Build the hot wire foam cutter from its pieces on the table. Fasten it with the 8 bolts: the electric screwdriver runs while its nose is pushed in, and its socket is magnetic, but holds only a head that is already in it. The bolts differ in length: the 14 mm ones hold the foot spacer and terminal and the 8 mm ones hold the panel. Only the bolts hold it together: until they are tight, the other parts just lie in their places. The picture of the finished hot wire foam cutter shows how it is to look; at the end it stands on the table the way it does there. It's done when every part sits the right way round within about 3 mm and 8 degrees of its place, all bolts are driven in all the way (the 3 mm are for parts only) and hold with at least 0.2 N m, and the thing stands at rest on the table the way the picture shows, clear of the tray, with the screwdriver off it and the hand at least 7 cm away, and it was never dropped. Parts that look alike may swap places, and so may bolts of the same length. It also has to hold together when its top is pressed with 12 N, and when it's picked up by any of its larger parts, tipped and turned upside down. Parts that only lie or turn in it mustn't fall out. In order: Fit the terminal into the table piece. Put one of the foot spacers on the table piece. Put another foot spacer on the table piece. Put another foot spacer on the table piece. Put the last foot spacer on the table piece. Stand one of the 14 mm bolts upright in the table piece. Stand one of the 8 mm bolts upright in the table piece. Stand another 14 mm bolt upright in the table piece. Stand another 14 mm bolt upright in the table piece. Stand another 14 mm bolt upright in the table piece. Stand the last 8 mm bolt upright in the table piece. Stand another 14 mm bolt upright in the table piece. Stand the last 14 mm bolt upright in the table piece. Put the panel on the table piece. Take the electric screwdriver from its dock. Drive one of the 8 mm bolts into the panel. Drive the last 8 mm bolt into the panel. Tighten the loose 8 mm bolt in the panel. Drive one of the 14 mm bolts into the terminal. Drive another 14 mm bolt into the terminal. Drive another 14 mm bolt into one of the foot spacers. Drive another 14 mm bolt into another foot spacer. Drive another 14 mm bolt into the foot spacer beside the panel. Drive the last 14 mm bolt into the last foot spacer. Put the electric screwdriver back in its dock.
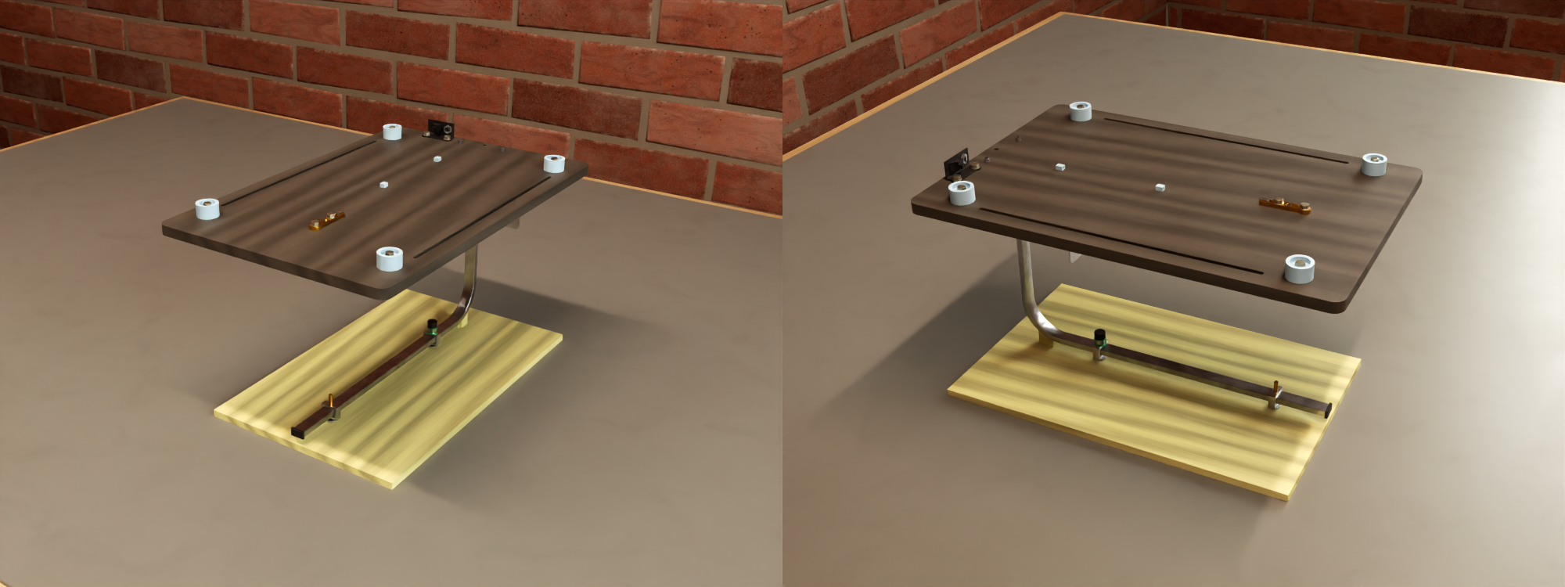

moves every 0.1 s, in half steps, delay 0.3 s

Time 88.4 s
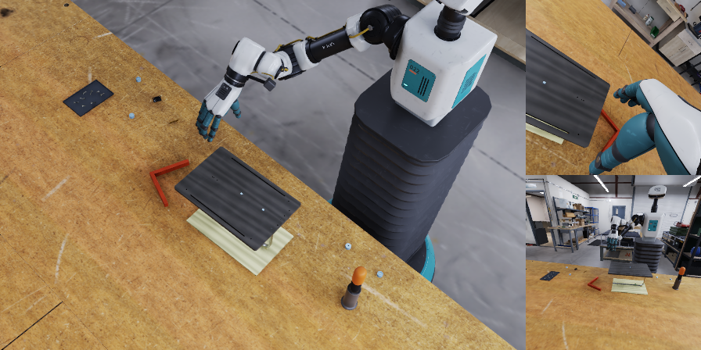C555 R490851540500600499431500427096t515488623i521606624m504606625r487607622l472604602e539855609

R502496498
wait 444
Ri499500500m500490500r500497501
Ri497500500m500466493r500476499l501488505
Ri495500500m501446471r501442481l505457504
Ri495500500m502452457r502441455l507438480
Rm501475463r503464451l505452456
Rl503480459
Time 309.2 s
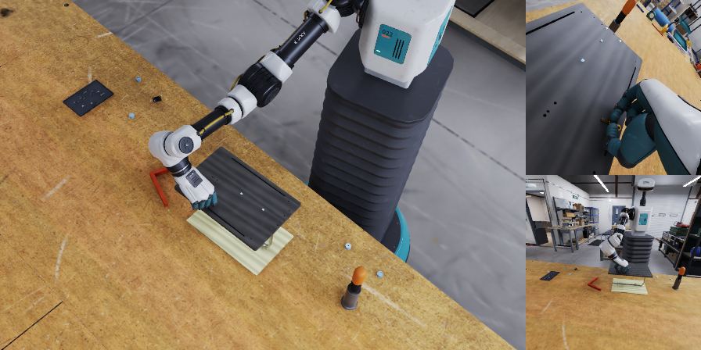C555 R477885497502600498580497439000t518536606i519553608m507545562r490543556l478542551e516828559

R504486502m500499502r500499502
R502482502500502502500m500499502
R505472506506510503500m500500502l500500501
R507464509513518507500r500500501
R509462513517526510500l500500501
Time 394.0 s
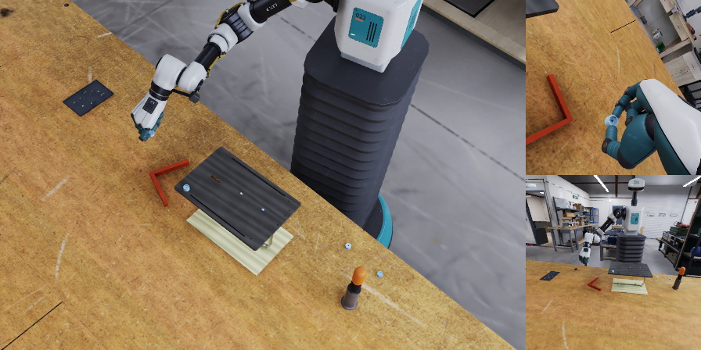C555 R435882554486599506451499413005t517533606i519559607m506545563r489543556l478542551e498845638

R591476450495462494500t500503498
R594482460497462492500
R594490472499462492500
R593498484501462492500
R596504494503462492500
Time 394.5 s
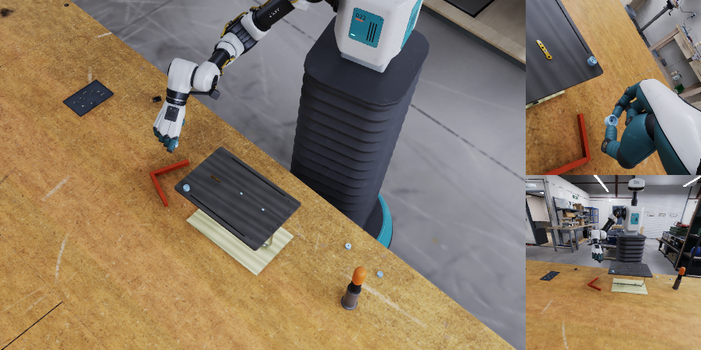C555 R455875539490599496481495402005t518533606i519559607m506545563r489543556l478542551e502850631

R597508500505462491500
R589510505505466493500
R577510510505470493500
R559512510506478495500
R539514508504484496500
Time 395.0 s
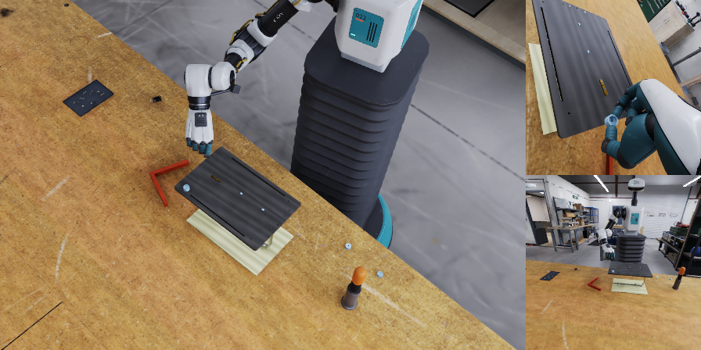C555 R479876536497600496514497401005t518533606i519559607m506545563r489543556l478542551e508855628

R523516506
R510516503502496498500
R504512502
hold
hold
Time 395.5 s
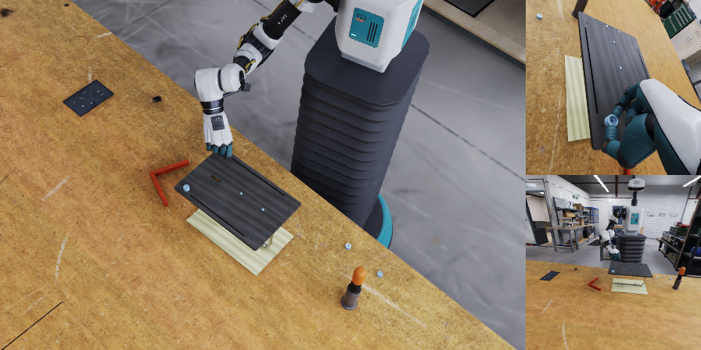C555 R490880538500600499528499404005t518533606i519559607m506545563r489543556l478542551e514858628

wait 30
R502500498
R500508498
R498514498
R498514500
R500510500
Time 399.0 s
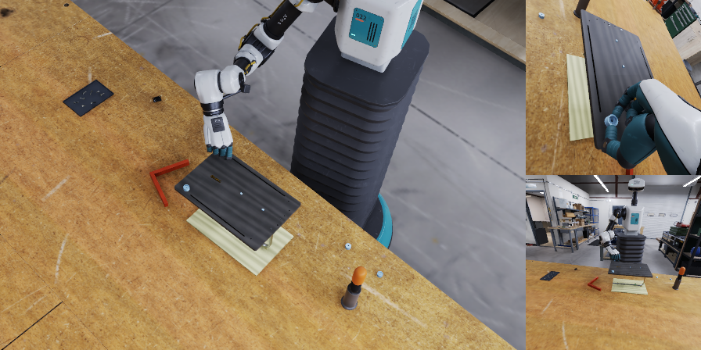C555 R490881538501600499529499404005t518533606i519559607m506545563r489543556l478542551e515859628

R502506500
hold
R504500500
Rt500502499i500497499
Rt500501500i500499500
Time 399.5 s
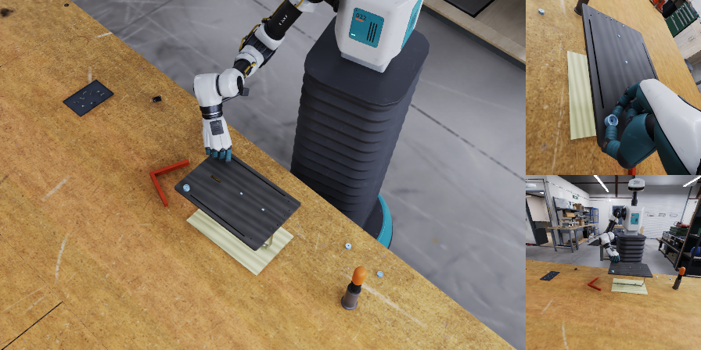C555 R490885538501600499529499404005t518533606i519559607m506545563r489543556l478542551e516859628

Rt500498500i500502500
Rt500495501i500504500
Rt499493501i499508499m500499502r500499502l500499501
Rt499494501i499507500m500499506r500498504l500498503
Rt499497500i499504500r501497505l501498506
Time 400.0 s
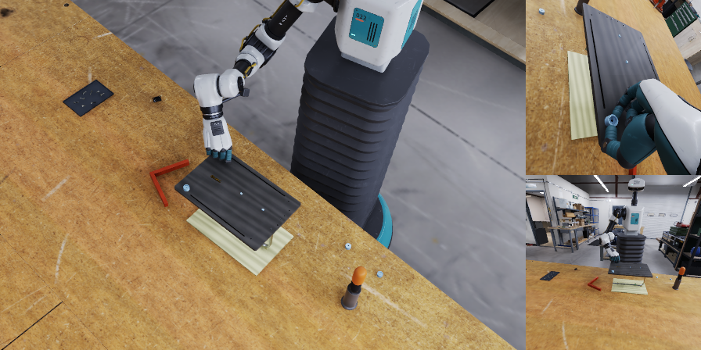C555 R490885539501600499529499404006t518532607i518561608m506545563r489543556l478542551e516859628

Rt500499499m500500506r500499506l500499504
R502496500m500500506r500500504
R502492500r500501503l500500502
R502486500r500500502
R502478500m500500501r500500502
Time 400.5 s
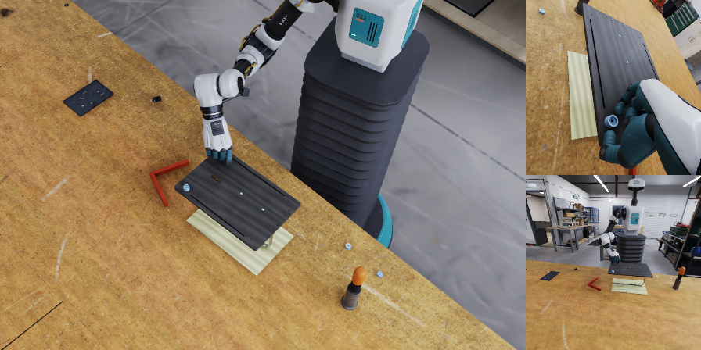C555 R490885539501600499529499404016t517525607i517568608m506544569r490540561l478540556e516859628

R500470498l500500501
R492462497r500499501
R490464497
R494478497l501500501
R500492498l501499501
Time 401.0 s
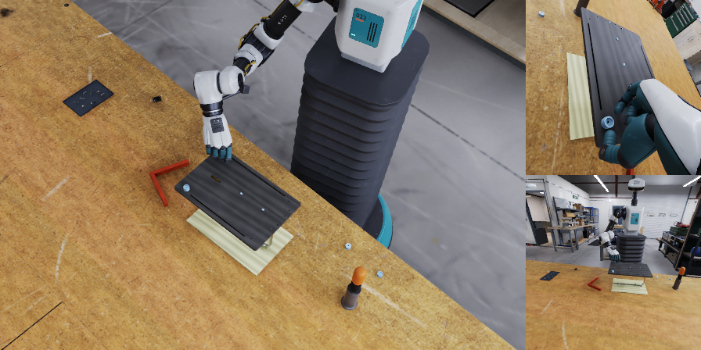C555 R490881539501600499529499404016t517525606i517568608m506544574r490541565l478540558e514858628

hold
hold
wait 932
R507482505
R512464515
R526470537
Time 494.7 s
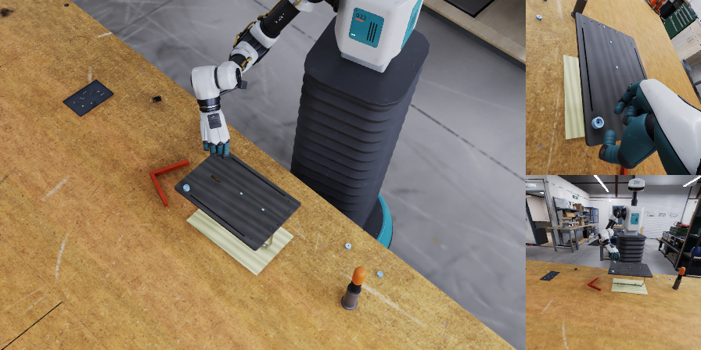C555 R488877538501600499529499404016t517525606i517568608m506544574r490540566l479539559e511856628

R541496560498500500500
R552526573500500498500
R552546571
R549562563500500498500
R544574554
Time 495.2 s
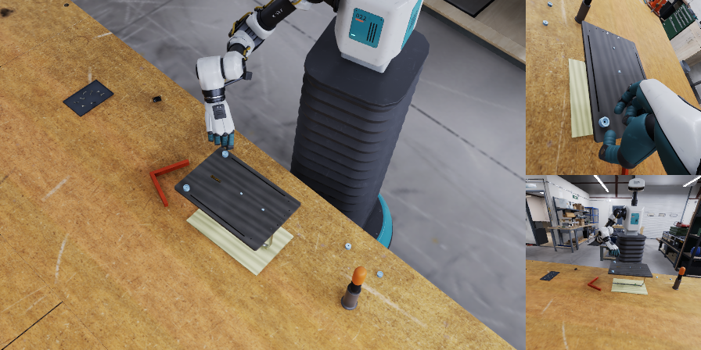C555 R492873545500600499529499404016t517525606i517568608m506544574r490540566l479539559e506851639

R539578546
R535582543
R528576535500498500500
R521566528
R514552517
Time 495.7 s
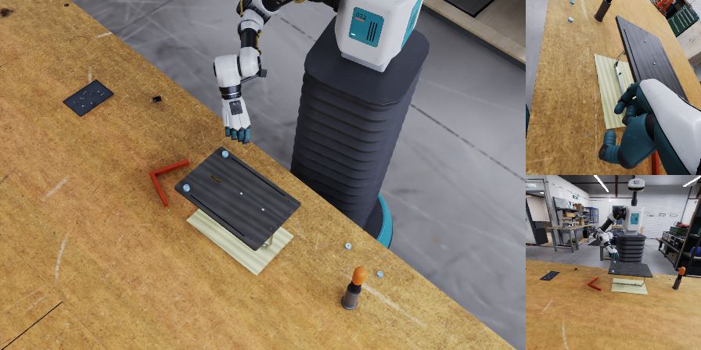C555 R504889561501600498528498404016t517525606i517568608m506544574r490540566l479539559e514847661

R511544513
R507526505
R504510502
R502500498
hold
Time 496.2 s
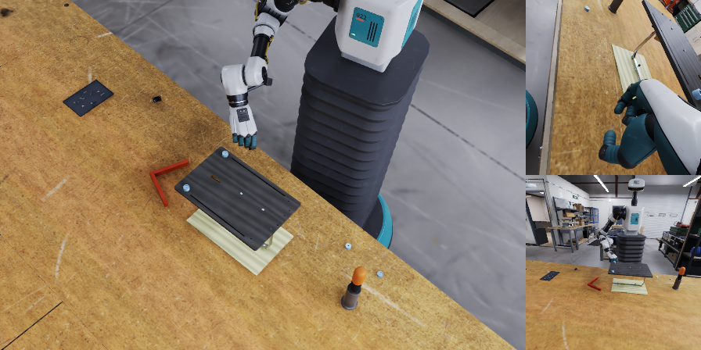C555 R509905568501600498529498404016t517525606i517568608m506544574r490540566l479539559e528851664

hold
hold
B500501500
B501505500
B503511500
B505519500
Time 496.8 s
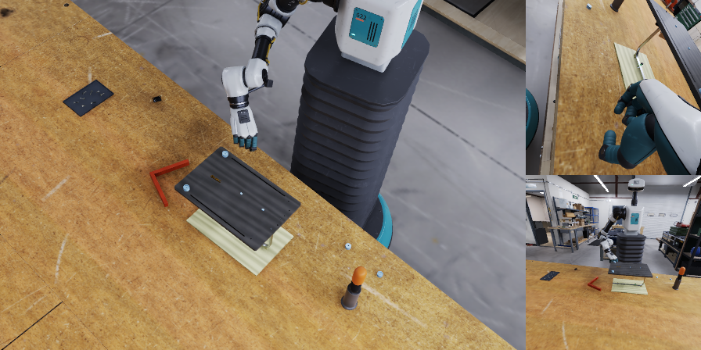C555 R509907568501600498529498404016t517525606i517568608m506544574r490540566l479539559e529851664

B507527500
B510534500
B511539500
B513546500
B514552500
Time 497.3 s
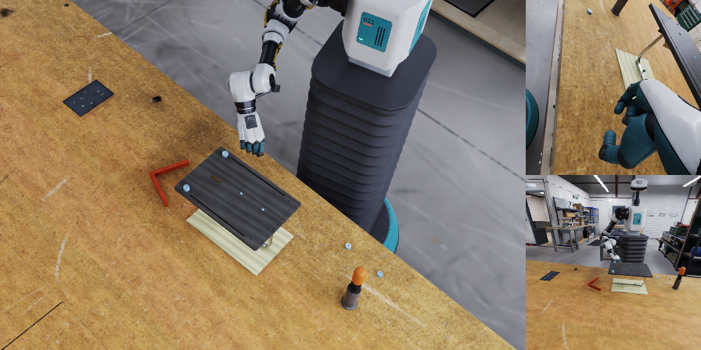C555 R516907562501600498529498404016t517525606i517568608m506544574r490540566l479539559e536852659

B515556500
B516560500
B518564499
B519567499
B518568500
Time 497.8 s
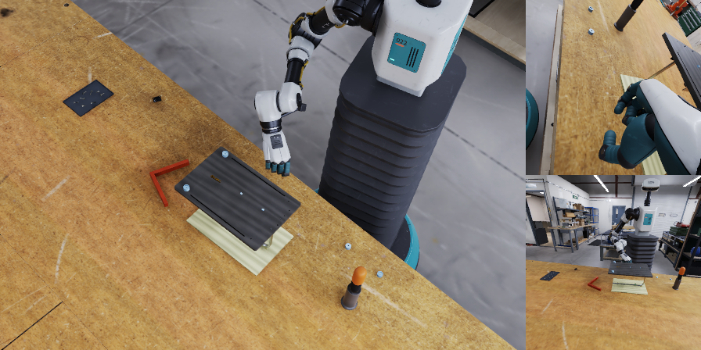C555 R536907543501600498529498404016t517525606i517568608m506544574r490540566l479539559e554852641

B518570500
B519570500
B519570500
B519569500
B518566500
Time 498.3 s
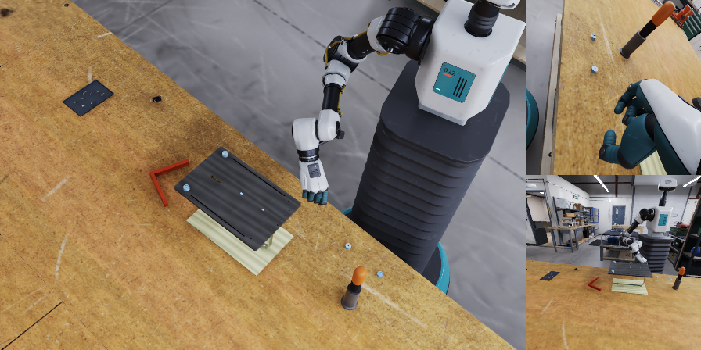C555 R564907517501600498529498404016t517525606i517568608m506544574r490540566l479539559e581852615

B517563500
B516559500
B515555500
B514551500
B512545500
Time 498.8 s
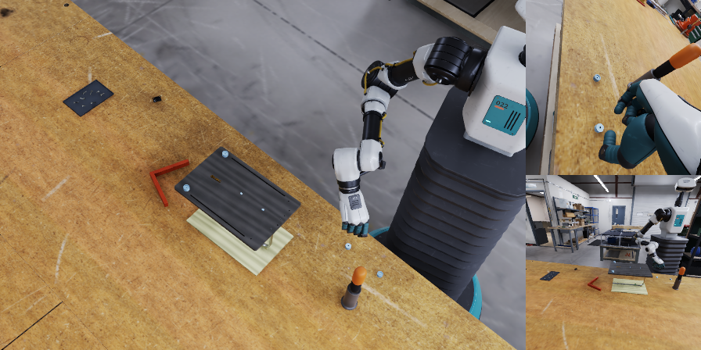C555 R591907491501600498529498404016t517525606i517568608m506544574r490540566l479539559e608851589

B511539499
B509532499
B507525500
B505518500
B503511500
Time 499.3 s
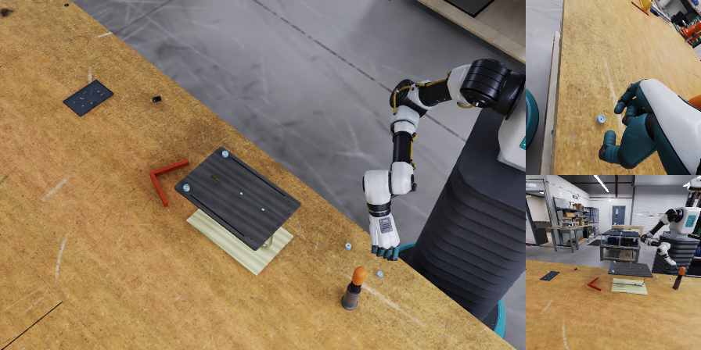C555 R609907473501600498529498404016t517525606i517568608m506544574r490540566l479539559e628851571

hold
hold
hold
hold
hold
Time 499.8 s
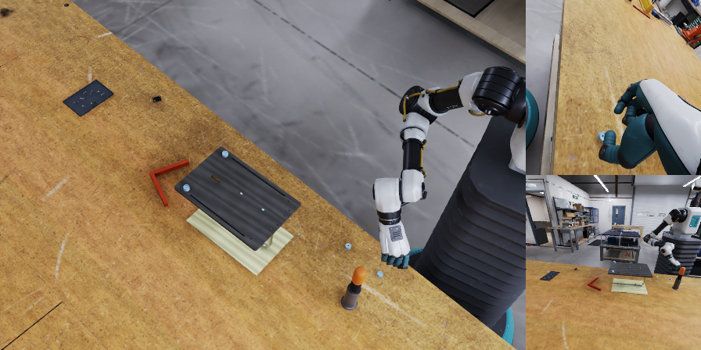C555 R614907468501600498529498404016t517525606i517568608m506544574r490540566l479539559e634851565

hold
hold
hold
hold
hold
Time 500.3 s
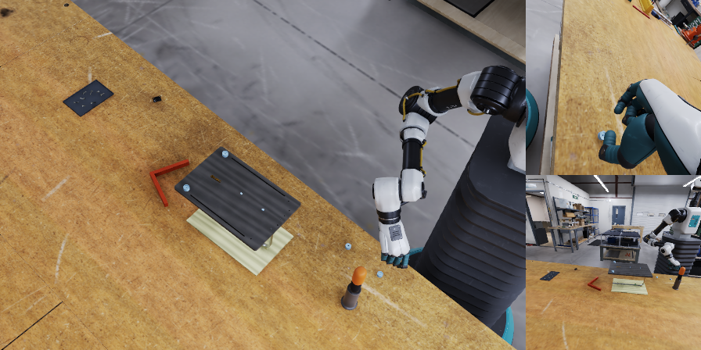C555 R614907469501600498529498404016t517525606i517568608m506544574r490540566l479539559e635852565

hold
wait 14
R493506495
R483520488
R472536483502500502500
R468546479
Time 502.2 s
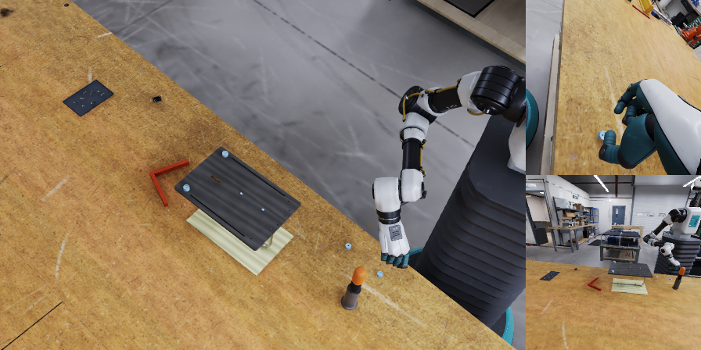C555 R614907469501600498529498404016t517525606i517568608m506544574r490540566l479539559e634851565

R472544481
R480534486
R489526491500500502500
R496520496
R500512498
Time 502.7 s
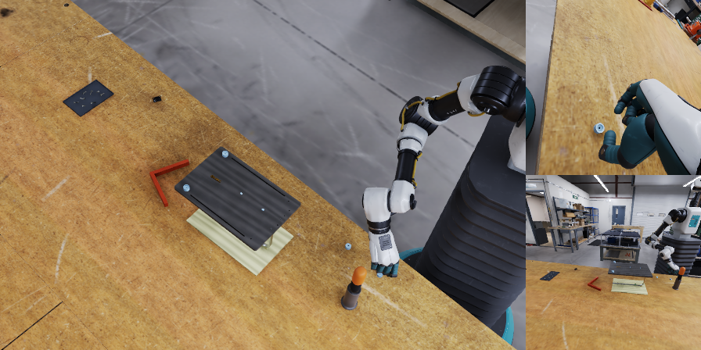C555 R608916465501600499529499404016t517525606i517568608m506544574r490540566l479539559e635856557

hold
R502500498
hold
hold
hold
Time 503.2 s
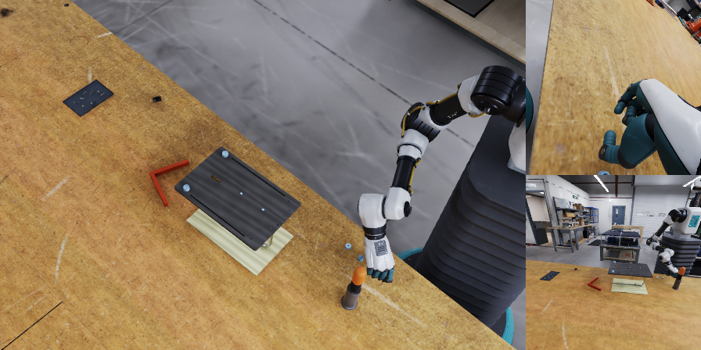C555 R606921465500600499529499404016t517525606i517568608m506544574r490540566l479539559e636858554

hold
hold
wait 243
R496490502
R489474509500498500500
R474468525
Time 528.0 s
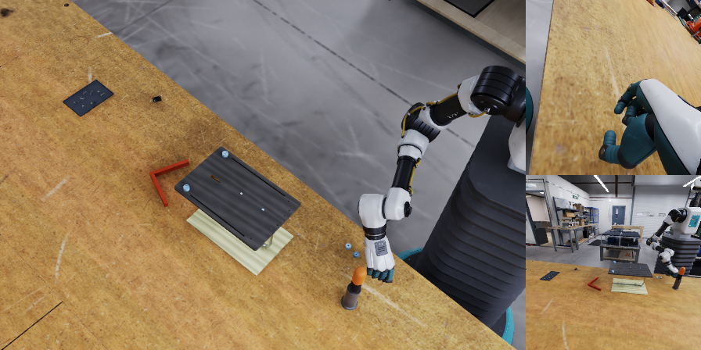C555 R606921465500600499529499404016t517525606i517568608m506544574r490540566l479539559e636858554

R454480545
R442494556500498498500
R441502554
R452506541500500500500
R467510530
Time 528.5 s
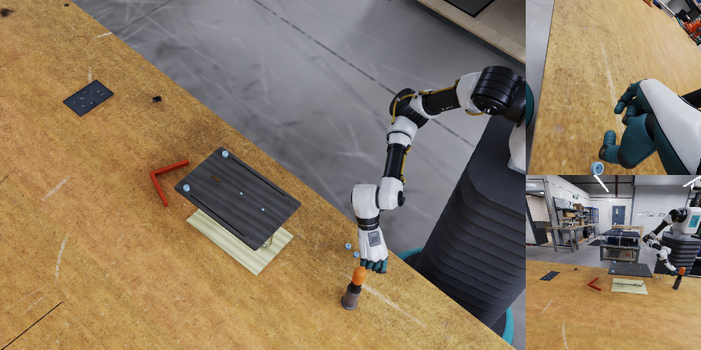C555 R599916471500600499530499405016t517525606i517568608m506544574r490540566l479539559e627851561

R480512518502502502500
R491514509
R498514502
hold
hold
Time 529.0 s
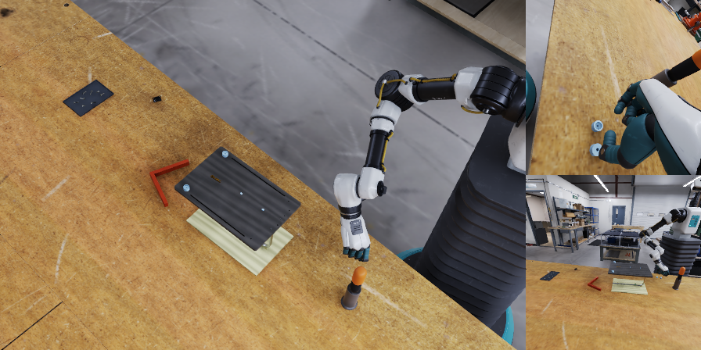C555 R590919480500600500529500404016t517525606i517568608m506544574r490540566l479539559e615838567

R500498498500500500500
hold
hold
hold
hold
hold
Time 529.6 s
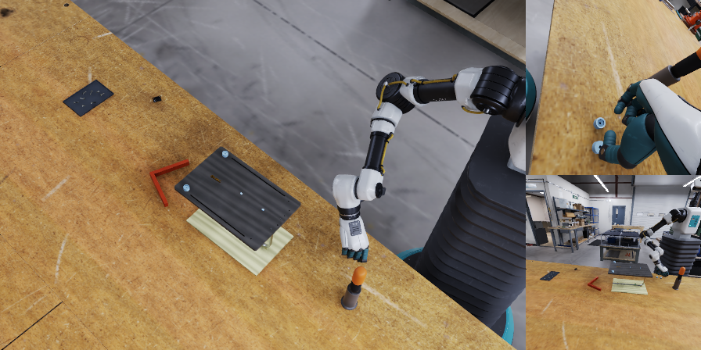C555 R589921480500600500529500404016t517525606i517568608m506544574r490540566l479539559e616840566

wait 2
R502498500
R506508501
R510516501
R512522501
R512522501
R508518501
R504514500
R500508498
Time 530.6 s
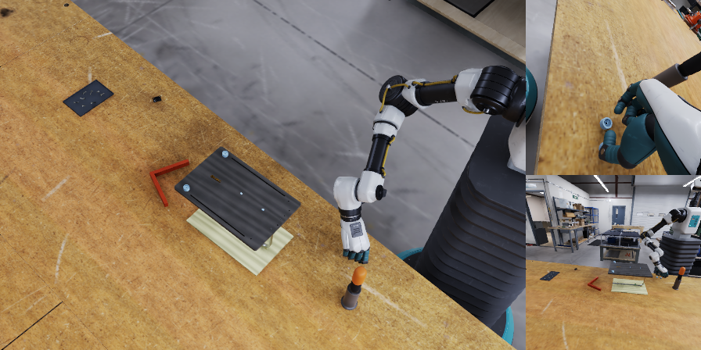C555 R591924481500600500529500404016t517525606i517568608m506544574r490540566l479539559e618842565

R500506496
hold
R500500498t499500500
hold
hold
